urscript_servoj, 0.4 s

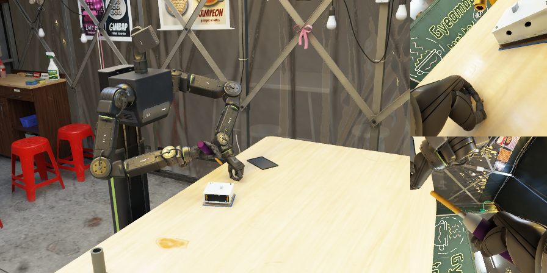R joints 2 31 -29 118 -26 -8 11, 521 -91 187, 94 10 -33, 16 73 67, 0, tips 11 40 100, 17 40 104, 3 37 101, -10 38 102, -23 40 91. L joints 79 30 -124 102 22 -53 102, 497 91 -3, 0 0 -100, -99 15 0, 0, tips 15 -34 90, 16 -46 90, 6 -37 55, -8 -36 48, -18 -34 44. Torso joints 720. Base. Camera 1445 -1531 837, -54 78 -31, 83 55 -5
servoj([0.0412, 0.5381, -0.5001, 2.0652, -0.4460, -0.1479, 0.1891]) # right
rq_move(255) # right
set_thumb([0.011, 0.040, 0.100]) # right
set_index([0.017, 0.040, 0.104]) # right
set_middle([0.003, 0.037, 0.101]) # right
set_ring([-0.010, 0.038, 0.102]) # right
set_little([-0.023, 0.040, 0.091]) # right
servoj([1.3817, 0.5242, -2.1696, 1.7791, 0.3889, -0.9175, 1.7813]) # left
rq_move(255) # left
set_thumb([0.015, -0.034, 0.090]) # left
set_index([0.016, -0.046, 0.090]) # left
set_middle([0.006, -0.037, 0.055]) # left
set_ring([-0.008, -0.036, 0.048]) # left
set_little([-0.018, -0.034, 0.044]) # left
set_torso([0.720])
set_base([0.000, 0.000, 0.0000])

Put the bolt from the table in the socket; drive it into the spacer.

servoj([0.0436, 0.5440, -0.5041, 2.0703, -0.4419, -0.1563, 0.1906]) # right
rq_move(254) # right
set_thumb([0.018, 0.068, 0.083]) # right
set_index([0.016, 0.018, 0.090]) # right
set_middle([0.004, 0.033, 0.099]) # right
set_little([-0.022, 0.039, 0.091]) # right
servoj([1.4167, 0.5431, -2.1623, 1.8235, 0.4209, -0.9377, 1.7616]) # left
set_thumb([0.015, -0.037, 0.089]) # left
set_index([0.016, -0.043, 0.089]) # left
set_middle([0.006, -0.038, 0.055]) # left
set_ring([-0.008, -0.035, 0.049]) # left
